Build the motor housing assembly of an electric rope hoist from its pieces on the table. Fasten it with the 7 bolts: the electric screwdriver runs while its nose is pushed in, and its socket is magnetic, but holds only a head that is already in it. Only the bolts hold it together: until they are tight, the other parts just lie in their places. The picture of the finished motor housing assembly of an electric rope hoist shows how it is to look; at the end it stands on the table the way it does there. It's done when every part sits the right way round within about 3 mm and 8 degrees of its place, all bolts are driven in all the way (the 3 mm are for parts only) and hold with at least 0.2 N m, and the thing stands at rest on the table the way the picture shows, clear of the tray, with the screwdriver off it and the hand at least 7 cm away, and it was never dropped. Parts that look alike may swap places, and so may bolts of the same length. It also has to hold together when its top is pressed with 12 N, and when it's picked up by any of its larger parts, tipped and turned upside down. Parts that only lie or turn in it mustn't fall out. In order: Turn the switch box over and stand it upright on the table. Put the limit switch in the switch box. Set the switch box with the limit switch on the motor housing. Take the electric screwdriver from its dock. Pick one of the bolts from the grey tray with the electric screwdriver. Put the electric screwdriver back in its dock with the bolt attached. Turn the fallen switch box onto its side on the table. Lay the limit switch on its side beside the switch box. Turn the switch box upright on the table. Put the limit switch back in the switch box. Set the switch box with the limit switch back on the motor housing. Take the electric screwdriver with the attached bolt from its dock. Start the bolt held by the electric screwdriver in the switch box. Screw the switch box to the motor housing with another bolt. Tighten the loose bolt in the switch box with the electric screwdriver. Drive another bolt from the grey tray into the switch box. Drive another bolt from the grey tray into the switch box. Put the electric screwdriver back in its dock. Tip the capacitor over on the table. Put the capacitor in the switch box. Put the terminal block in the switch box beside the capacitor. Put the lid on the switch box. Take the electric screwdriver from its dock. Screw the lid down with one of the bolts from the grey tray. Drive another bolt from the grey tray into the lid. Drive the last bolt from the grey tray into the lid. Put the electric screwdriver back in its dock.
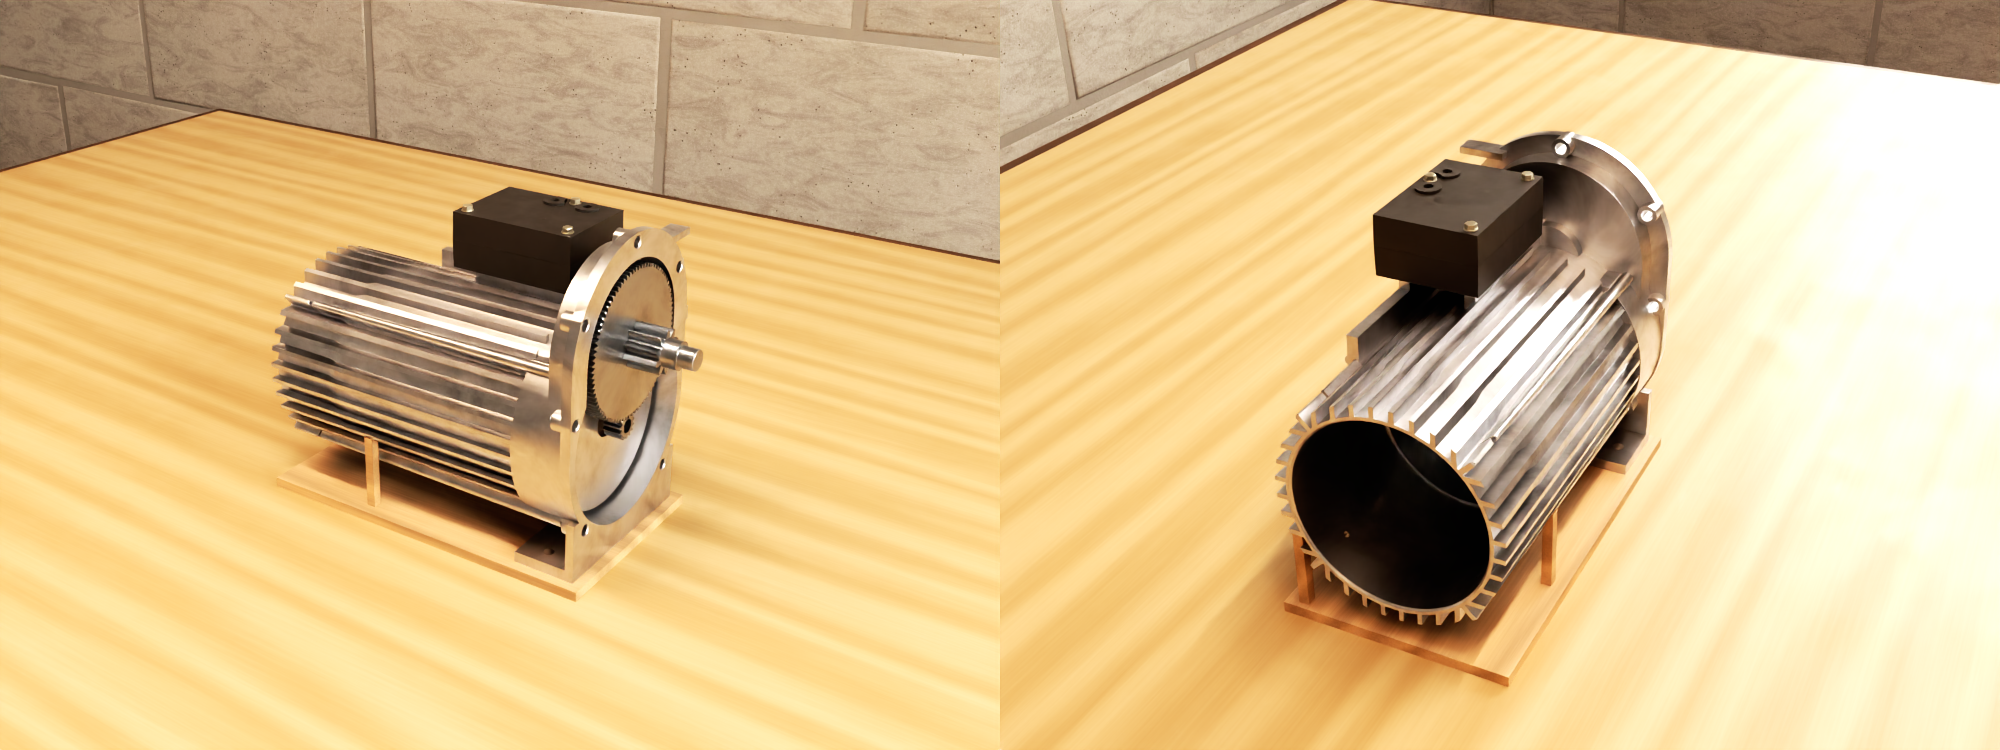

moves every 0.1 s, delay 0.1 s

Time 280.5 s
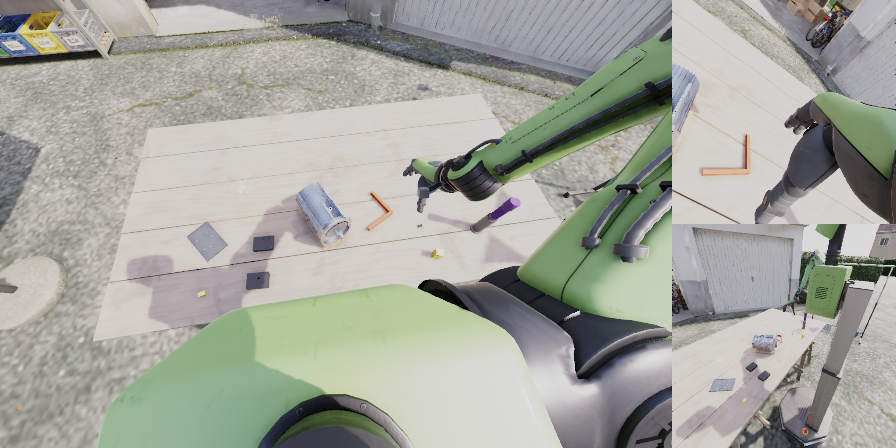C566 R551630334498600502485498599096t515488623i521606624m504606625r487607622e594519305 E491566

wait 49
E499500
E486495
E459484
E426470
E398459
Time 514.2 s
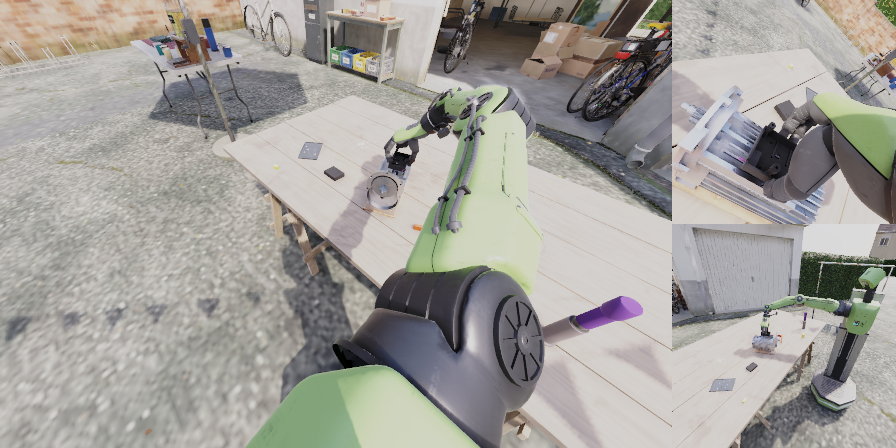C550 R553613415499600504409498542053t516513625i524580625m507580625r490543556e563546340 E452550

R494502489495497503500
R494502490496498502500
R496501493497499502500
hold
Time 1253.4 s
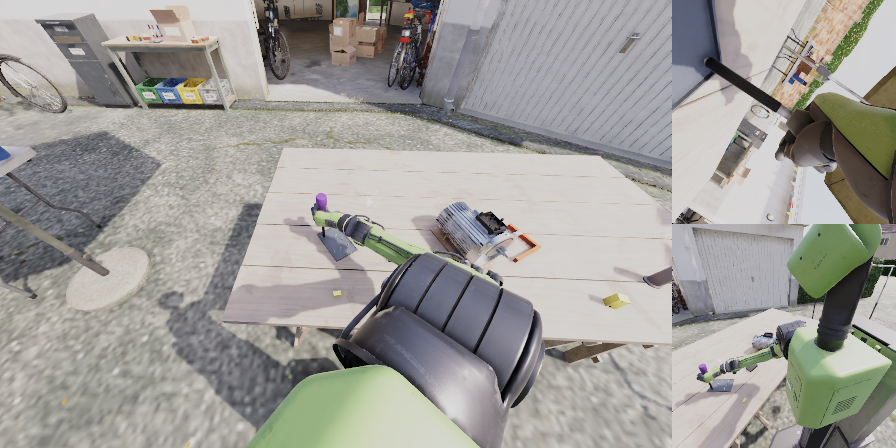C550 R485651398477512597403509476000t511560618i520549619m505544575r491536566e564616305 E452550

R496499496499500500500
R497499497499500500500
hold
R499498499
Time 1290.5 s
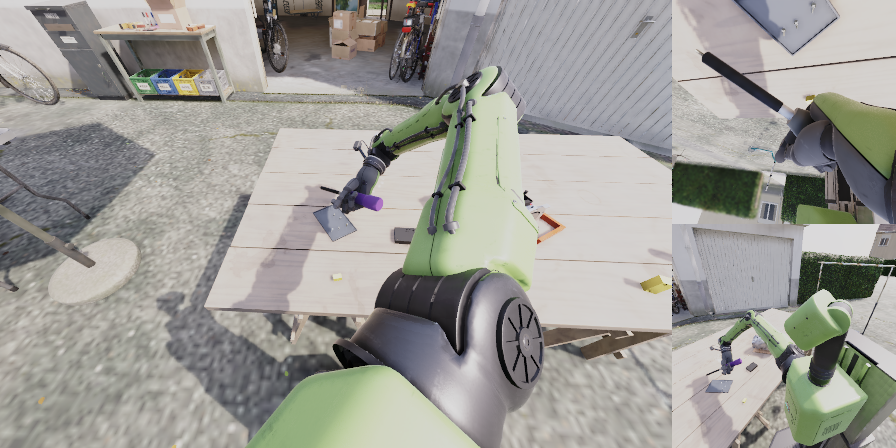C550 R497603356426486434507595471000t510559619i519547619m506545575r491537567e557539343 E452550

hold
hold
hold
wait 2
R500498506500503498500
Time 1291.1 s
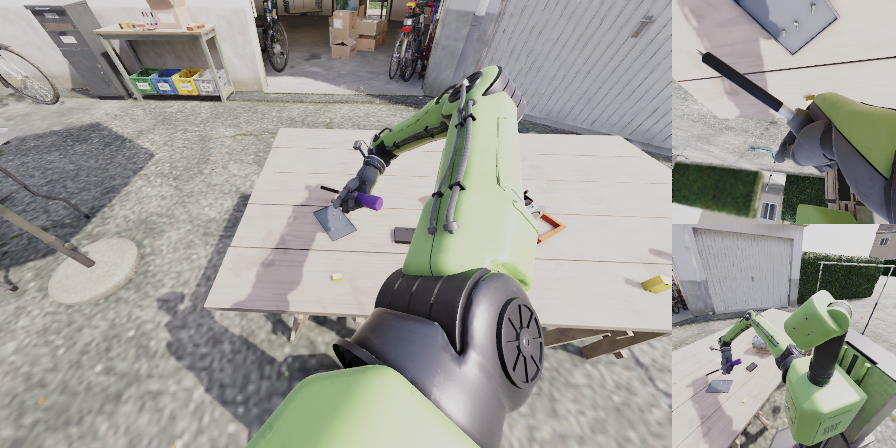C550 R497603356426486434507595471000t510559619i519547619m506545575r491537567e557539342 E452550

R502497514499506495500
R504494522498509493500
R505490529498513491500
R507487531497515491500
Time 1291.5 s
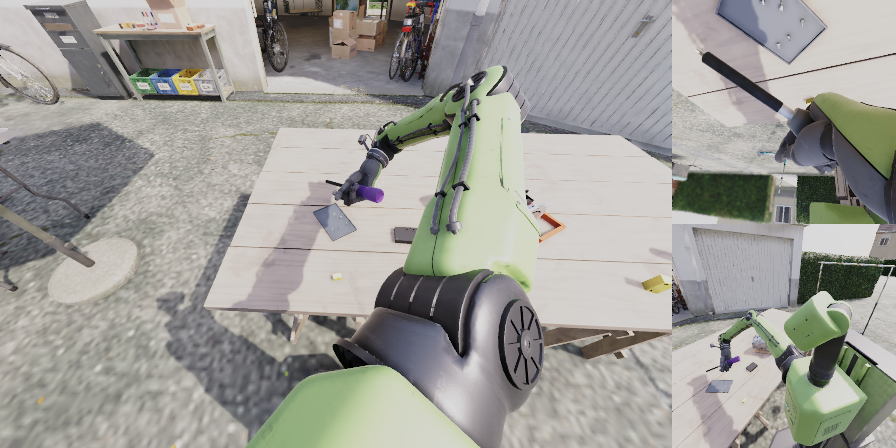C550 R499601364418490443511594468000t510559619i519547619m506545575r491537567e558539342 E452550

R509486530497515492500
R510487529496515492500
R510486529496515492500
R511486528495516493500
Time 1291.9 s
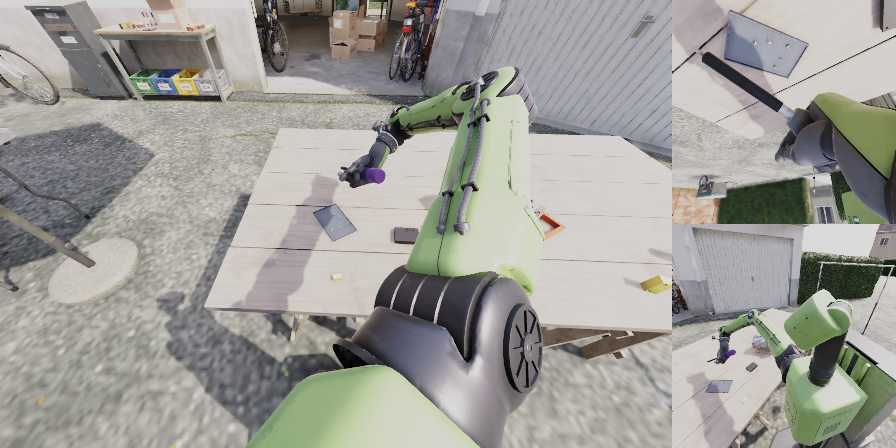C550 R503596378407499464514590460000t510559619i519547619m506545575r491537567e560539341 E452550

R512485527495516494500
R514485525495516495500
R515485524494516495500
R516485522493516496500
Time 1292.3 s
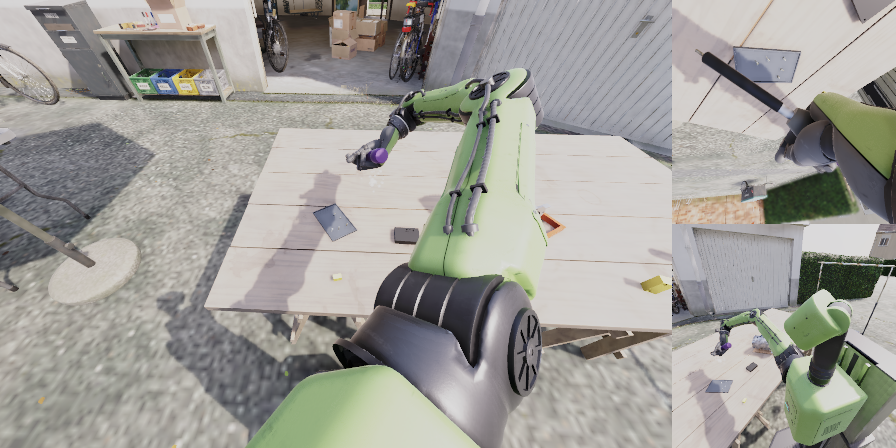C550 R509591391401505487510586450000t510559619i519547619m506545575r491537567e563539340 E452550

R516484522493516497500
R517484521493515497500
R518484519493515497500
R519485517492515498500
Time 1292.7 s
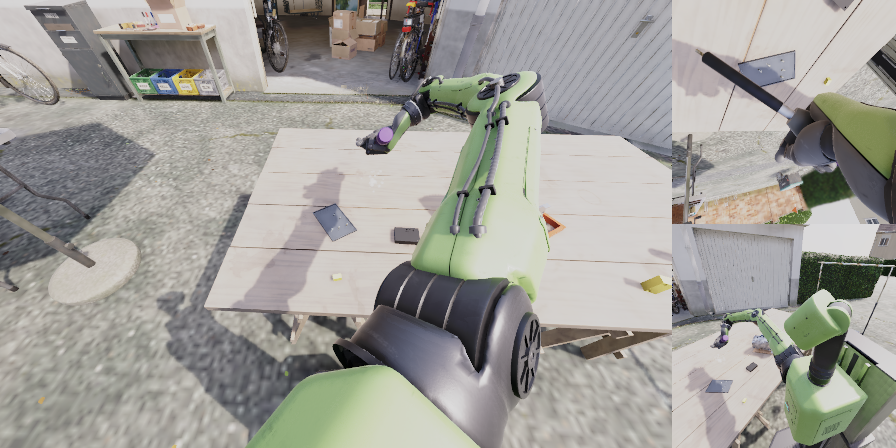C550 R517584401401509510501579439000t510559619i519547619m506545575r491537567e565540339 E452550

R519485516492516499500
R520485516492516500500
R520486514492515500500
R521486512491515500500
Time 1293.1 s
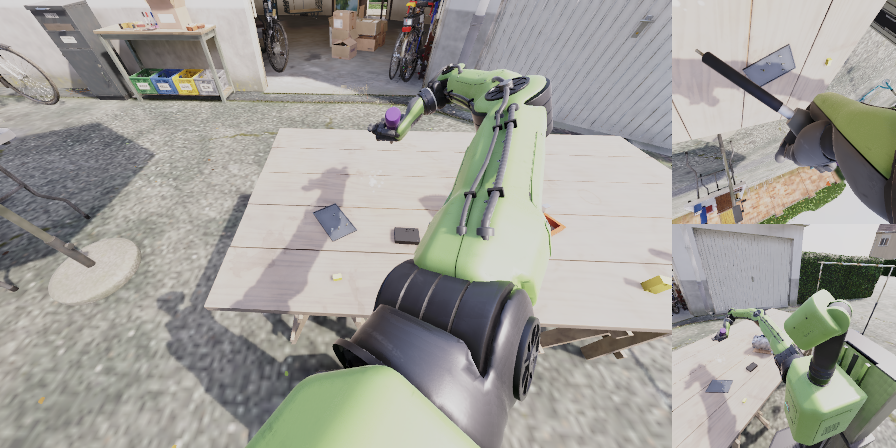C550 R526578409406513532486571431000t510559619i519547619m506545575r491537567e567541337 E452550

R522485512491515501500
R523485510491515502500
R523487509491515502500
R522488508491515503500
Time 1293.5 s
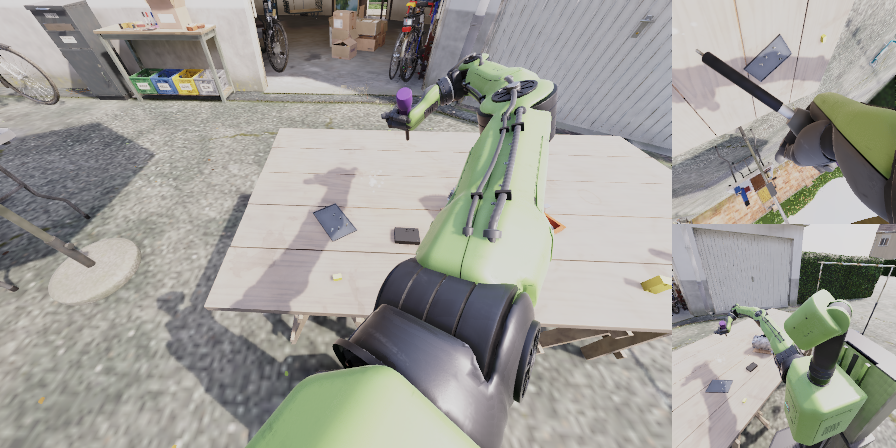C550 R537573414415516550468561427000t510559619i519547619m506545575r491537567e568541337 E452550

R522488506490514504500
R524488505490514504500
R524487504490514504500
R523489502490513505500
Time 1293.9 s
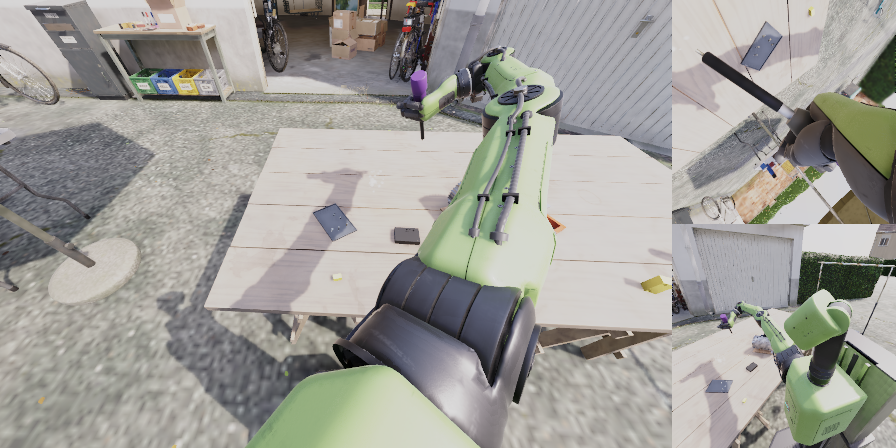C550 R548568418427520565449548428000t510559619i519547619m506545575r491536567e570543336 E452550

R523490501490513505500
R523491501490513506500
R522491499490513506500t509524486
R519493498492510505500
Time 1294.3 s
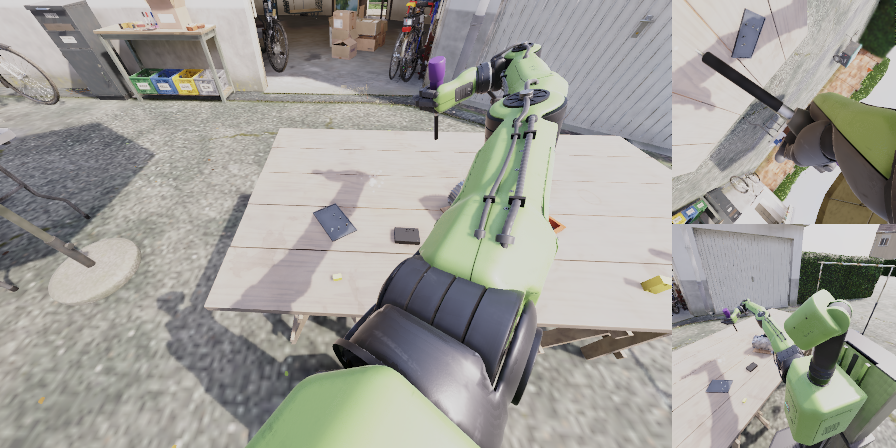C550 R558564419439525575432531434000t510559619i519547619m506545575r491536567e571543335 E452550

R514493498494508504500
R508495499496505503500
hold
hold
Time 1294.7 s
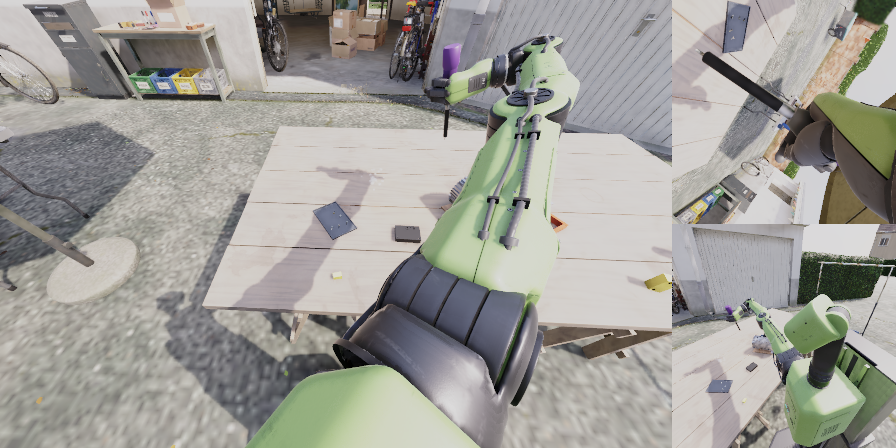C550 R564560418445528579424522439000t510559620i519547619m506545575r491536567e572543335 E452550

hold
hold
R499497498499500500500
R499494498
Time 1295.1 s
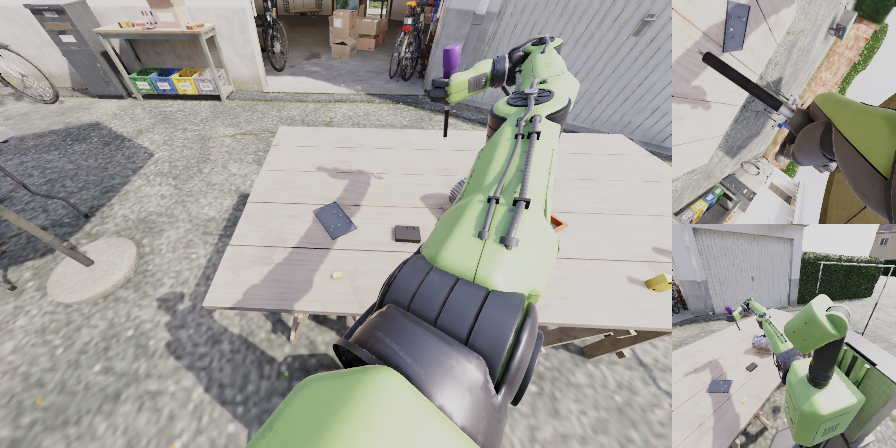C550 R564560418445527579424522439000t510559620i519547619m506545575r491536567e572543335 E452550

R499491499e500492500
R499493499
hold
R500500499
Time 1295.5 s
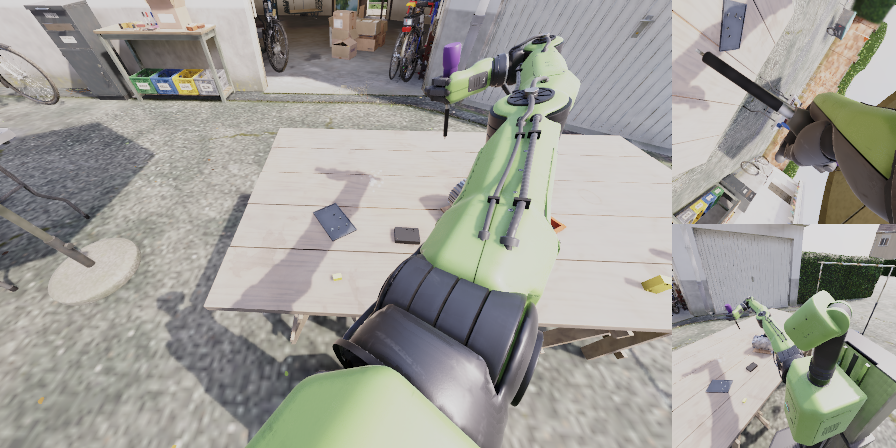C550 R564560418445528579424522439000t510559620i519547619m506545575r491536567e572543335 E452550

hold
hold
hold
B500500499
R504499497 B500500491
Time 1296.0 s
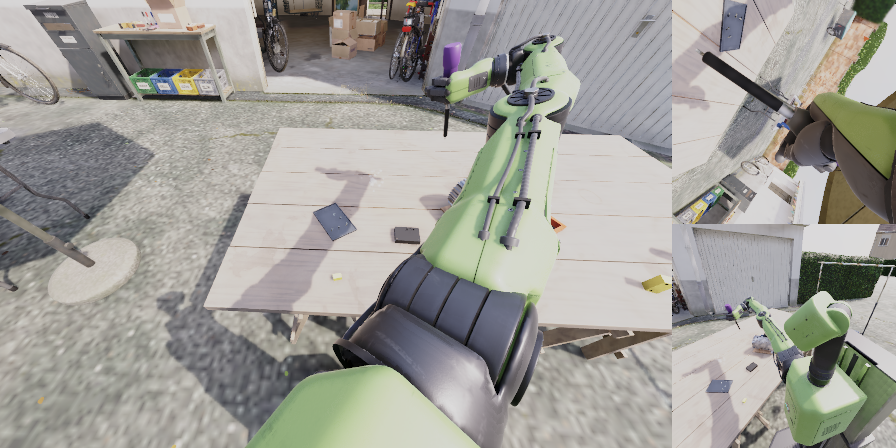C550 R564560418445528579424522439000t510559620i519547619m506545575r491536567e572543335 E452550

R515499494499502500500 B500500477
R529499488499505500500 B500500461
R538499483500506500500 B500500448
R534501485500506500500 B500500438
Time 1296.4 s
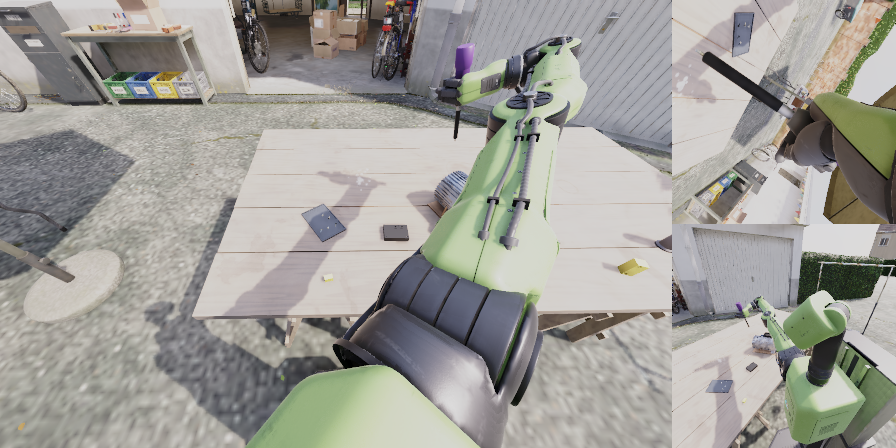C550 R573560415449528581421522443000t510559620i519547619m506545575r491536567e570544336 E452550

R518504495500505500500 B500500433
R505504502500503500500 B500500431
R501503502 B500500432
R500500500 B500500436
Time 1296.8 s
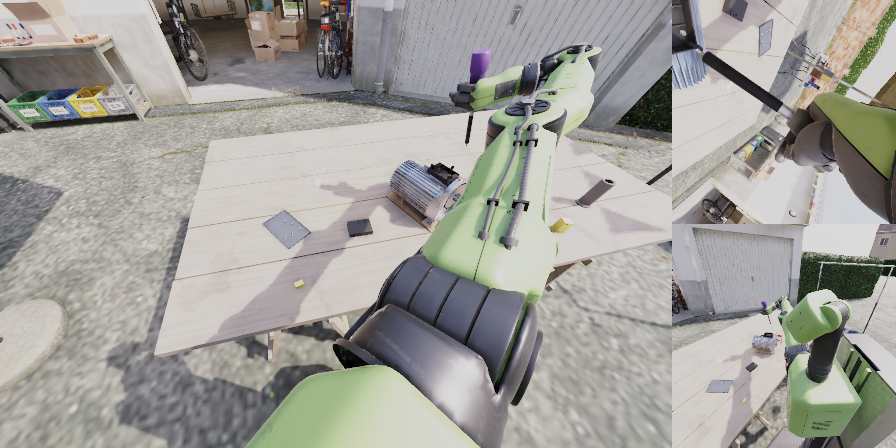C550 R580562414454527585417522448000t510559620i519547619m506545575r491536566e570547336 E452550

R498497498 B500500444
R496495497499499499500 B500500455
R492491497499497498500 B500500470
R476493505499495499500 B500500485
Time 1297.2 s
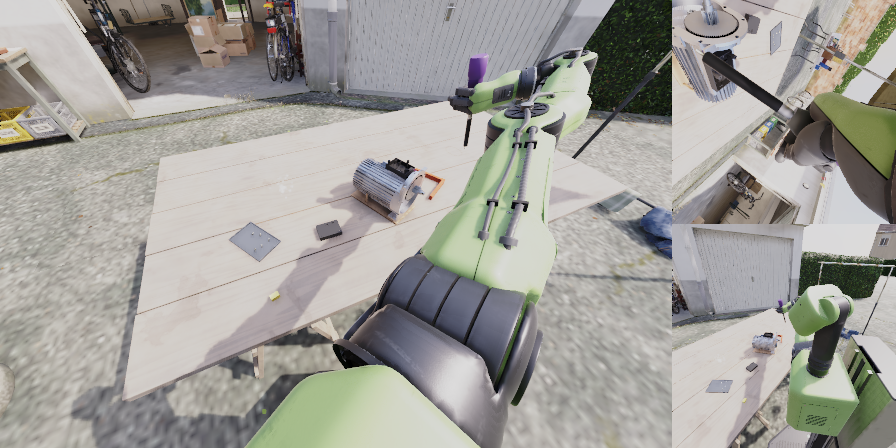C550 R579563413453527584418522447000t510559620i519547619m506545575r491536566e571548335 E452550

R463497514499494500500
R463499514499494499500
R475498508500496499500
R488498502500498500500
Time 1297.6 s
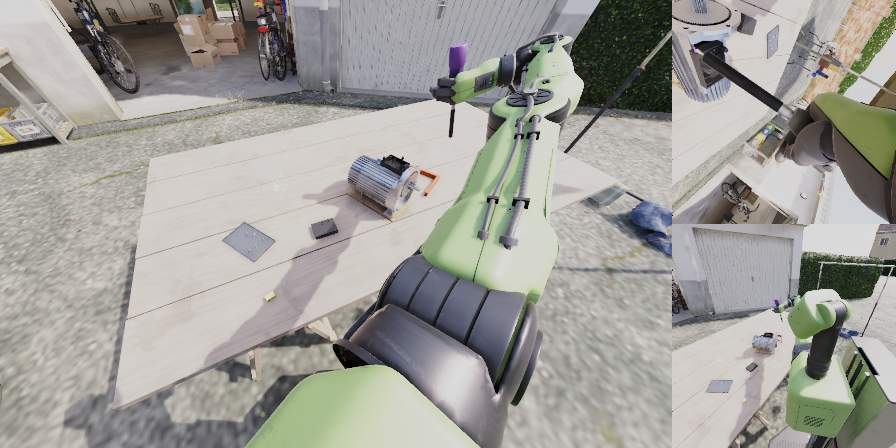C550 R566560418446529579423522440000t510559620i519547619m506545575r491536566e572544334 E452550

R496498499
hold
hold
R499499499
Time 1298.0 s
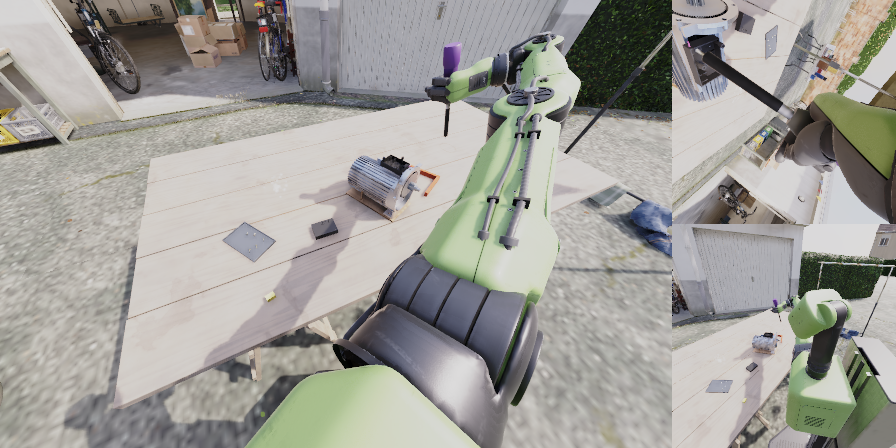C550 R564560418445528579424522439000t510559620i519547619m506545575r491536566e571543335 E452550

hold
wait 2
R500500499
R500502499
R500504499
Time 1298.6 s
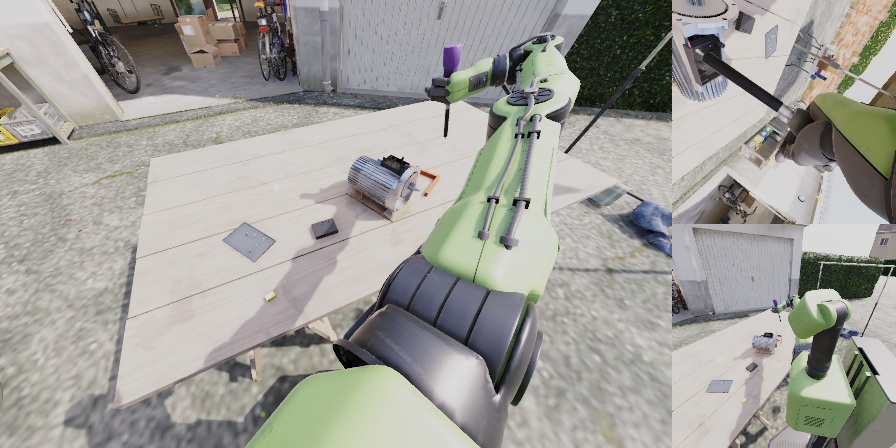C550 R564560418445528579424522439000t510559620i519547619m506545575r491536566e572543335 E452550

R499504499
R499503499
R499501499
hold
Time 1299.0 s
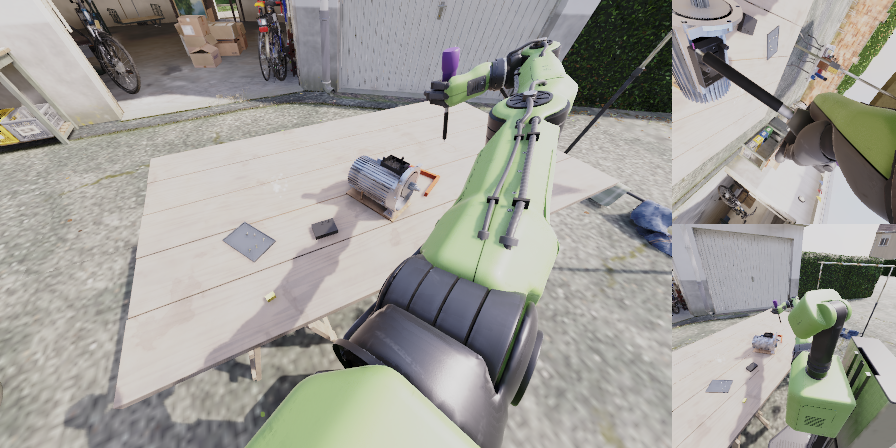C550 R564562418445528579424522439000t510559620i519547619m506545575r491536566e572544335 E452550

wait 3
R500503499i502487493
R500511499e500512500
R499518499e500520500
R499520499e500523500
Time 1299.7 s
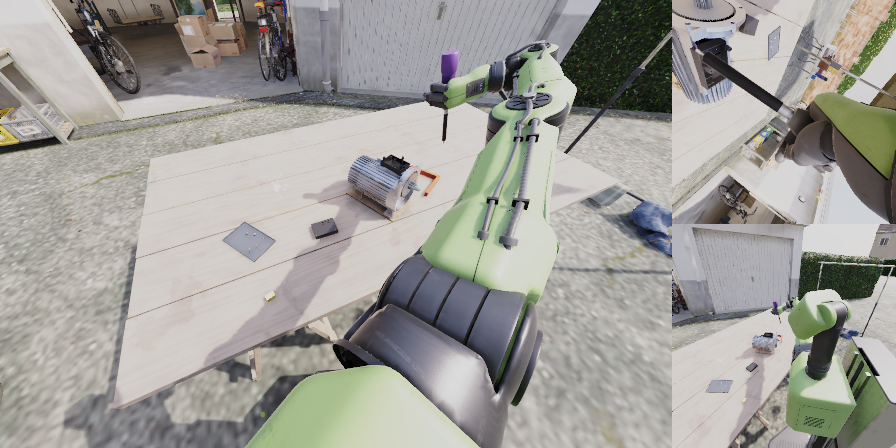C550 R564563419445528579424522439000t510559620i519547619m506545575r491536566e572545335 E452550

R499514499
R499507498e500509500
R499501498
hold
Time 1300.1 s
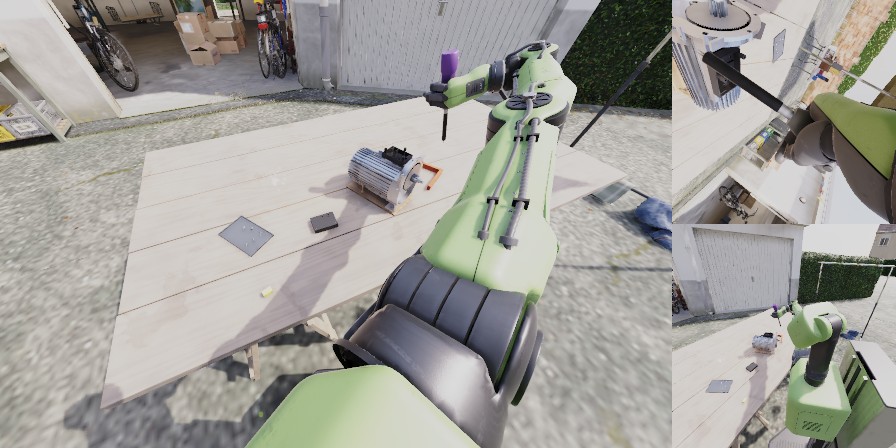C550 R564563419445528579424522439000t510559620i519547619m506545575r491536566e572544335 E452550

hold
hold
hold
hold
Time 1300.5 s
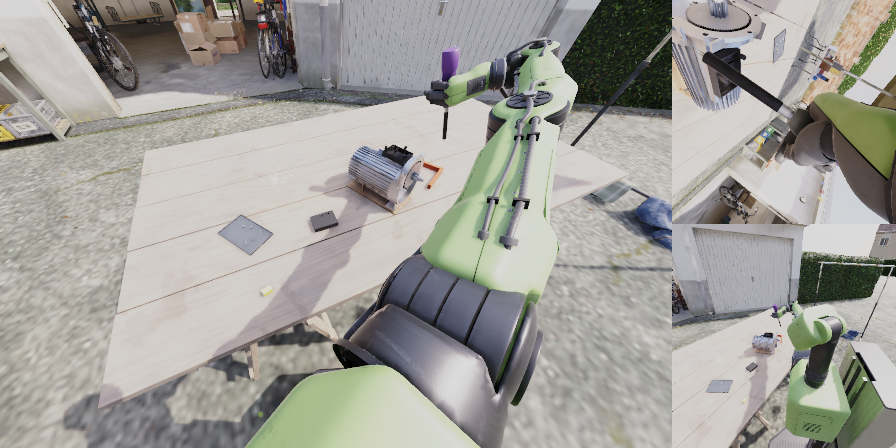C550 R564562419445528579424522439000t510559620i519547619m506545575r491536566e572544335 E452550

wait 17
Ri502486492
hold
hold
hold
